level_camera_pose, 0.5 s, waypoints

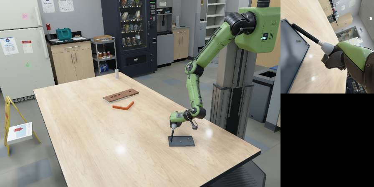R 185 736 1174, -7 83 55, -96 -20 18, 0, tips 35 64 102, 20 38 68, 6 37 67, -10 33 61. Base. Camera 778, -2 40 92, 100 4 0
R546684543493583555404480518000t500500500i500500500m500500500r500500500 B500500500

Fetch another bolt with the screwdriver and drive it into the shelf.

R546677543488583554404477513000t500501499i501506490m500509491r499510491
